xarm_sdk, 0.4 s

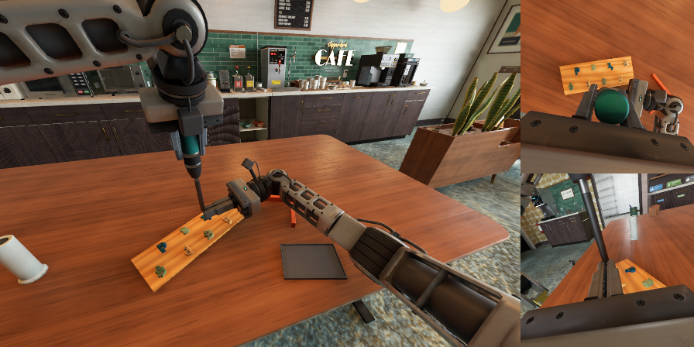R 485 50 120, -34 93 -9, 94 34 0, 3. L 483 61 286, 40 14 -91, 34 -94 0, 32. Base. Head -10 31. Camera 129 -16 430, 85 -15 -51, -18 -98 0
right.set_servo_cartesian([484.6, 50.2, 120.3, 179.8, -84.7, 110.3])
right.set_gripper_position(22)
left.set_servo_cartesian([483.1, 61.0, 286.0, 179.9, -24.8, 20.1])
left.set_gripper_position(251)
base.move(0.0, 0.0, 0.0)
head.move(-10.4, 30.5)

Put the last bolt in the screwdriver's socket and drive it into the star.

right.set_servo_cartesian([484.6, 50.5, 121.4, 178.1, -85.1, 112.0])
right.set_gripper_position(138)
left.set_servo_cartesian([482.9, 61.0, 282.4, 180.1, -24.6, 19.9])
left.set_gripper_position(174)
base.move(0.1, 0.1, 0.0)
